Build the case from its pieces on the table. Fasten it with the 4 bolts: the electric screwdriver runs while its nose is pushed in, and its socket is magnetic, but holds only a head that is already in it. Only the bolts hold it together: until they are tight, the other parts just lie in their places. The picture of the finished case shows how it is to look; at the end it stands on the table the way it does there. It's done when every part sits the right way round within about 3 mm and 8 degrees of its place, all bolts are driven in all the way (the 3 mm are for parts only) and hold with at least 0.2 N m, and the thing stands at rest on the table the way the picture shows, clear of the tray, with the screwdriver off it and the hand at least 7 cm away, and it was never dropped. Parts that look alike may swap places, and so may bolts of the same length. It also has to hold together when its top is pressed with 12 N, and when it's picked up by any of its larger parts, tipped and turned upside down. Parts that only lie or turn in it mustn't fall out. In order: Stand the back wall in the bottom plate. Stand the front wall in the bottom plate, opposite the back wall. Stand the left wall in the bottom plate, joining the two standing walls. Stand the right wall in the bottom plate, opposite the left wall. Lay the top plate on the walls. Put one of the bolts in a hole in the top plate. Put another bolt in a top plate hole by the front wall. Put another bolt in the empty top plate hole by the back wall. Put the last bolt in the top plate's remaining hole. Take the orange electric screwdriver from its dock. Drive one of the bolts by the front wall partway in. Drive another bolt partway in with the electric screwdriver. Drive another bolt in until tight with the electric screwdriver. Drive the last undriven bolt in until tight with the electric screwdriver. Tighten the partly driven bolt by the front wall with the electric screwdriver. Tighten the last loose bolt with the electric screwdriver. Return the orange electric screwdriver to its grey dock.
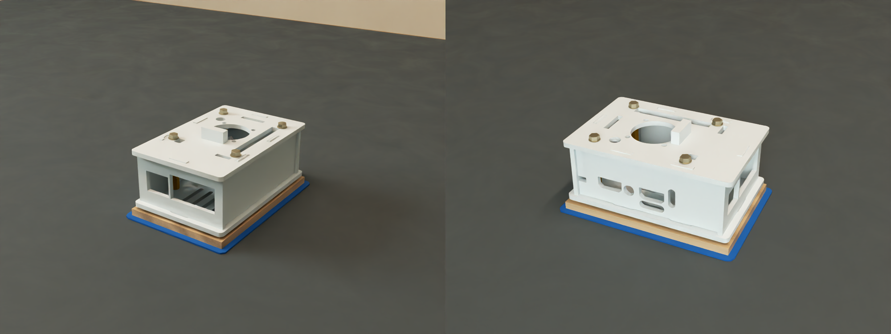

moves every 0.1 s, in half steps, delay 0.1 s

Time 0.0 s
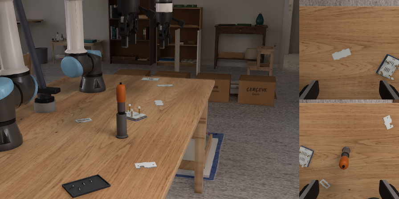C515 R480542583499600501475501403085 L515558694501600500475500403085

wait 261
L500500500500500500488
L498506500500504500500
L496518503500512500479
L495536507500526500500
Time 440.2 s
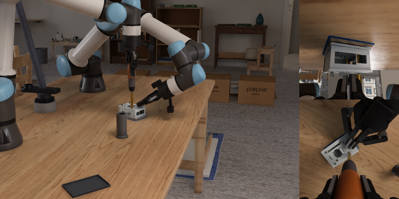C515 R479579644499600500526501404034 L488612646418551526470500405004

hold
hold
hold
R500502500
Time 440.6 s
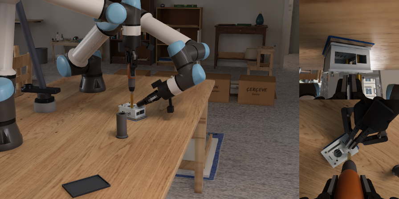C515 R479579644499600500526501404034 L488612646418551526470500405004

R500500500
R498500500
R498500500
hold
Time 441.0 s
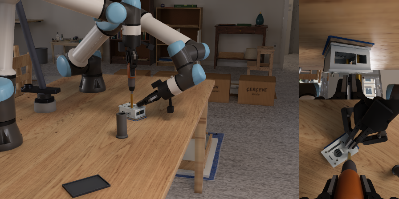C515 R479578644499600500526500404034 L488612646418551526470500405004

hold
hold
hold
hold
hold
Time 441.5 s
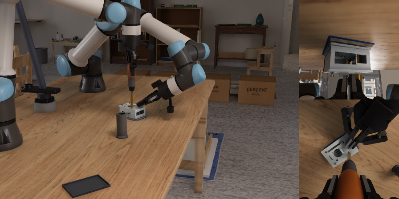C515 R479578644499600500526500404034 L488612646418551526470500405004

hold
hold
hold
hold
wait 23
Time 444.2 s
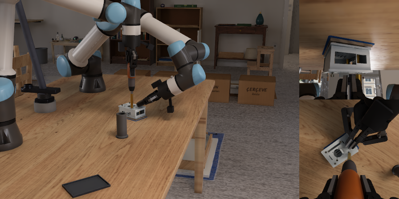C515 R479578644499600500526500404034 L488612646418551526470500405004

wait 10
R500498500 L500502498
L500504498
L500506498
R500496500 L500506498
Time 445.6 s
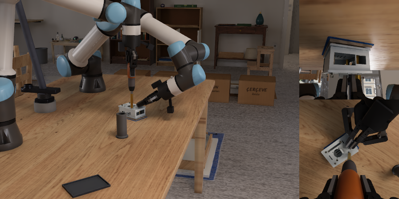C515 R479578644499600500526501404034 L488613645418551526470500405004

R500494500
R502492500
R500490500 L500504500
R500488500
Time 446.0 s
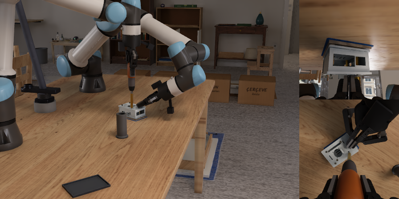C515 R479577644498600500526501404034 L488613645418551526470500405002

R500488500
R500488500
R501492504
R501496510
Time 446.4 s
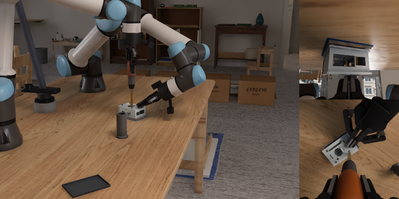C515 R479576644498600500526501404034 L488613645418551526470500405001

R499500518
R496500527
R493500535 L498500500
R494500539 L496494503
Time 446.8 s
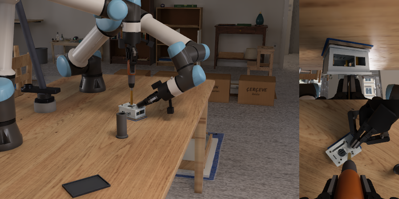C515 R479575649498600500526501404034 L488613645418551526470500405001

R494500541 L496486513
R492502540 L494480527
R491502538 L490482540
R493498533 L485486549
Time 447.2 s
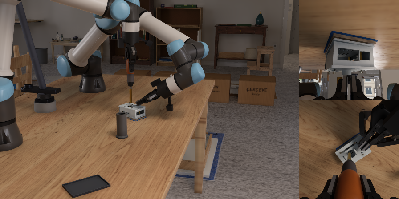C515 R477576658498600500526500404034 L486610649418551526470500405004

R495498523502500500500 L487498546
R498498514 L489506538500500500500
L493512523
R500498502 L499510508
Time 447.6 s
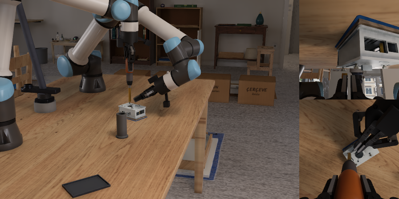C515 R476576662498600501526501404034 L484610658418551526470500405004

L500508500500500500500
L500502500
hold
hold
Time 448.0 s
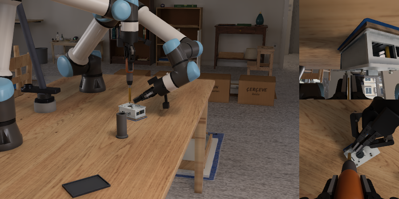C515 R476576662498600501526501404034 L484611659418551526470500405004

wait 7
R498500502
R497502505
hold
hold
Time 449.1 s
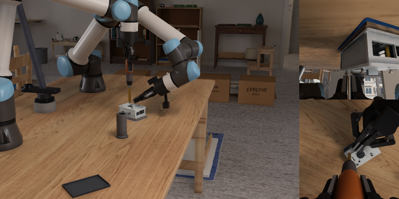C515 R476576663498600501526501404034 L484611659418551526470500405004

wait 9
R500500498
R502502498
R504502497
R502502500
R500500502
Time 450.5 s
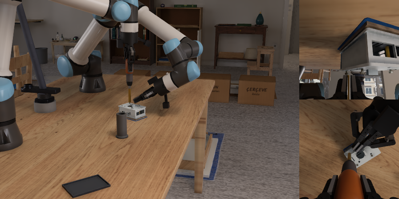C515 R476577662498600501526501404034 L484611659418551526470500405004

R498498502
R496500501
hold
R500498498
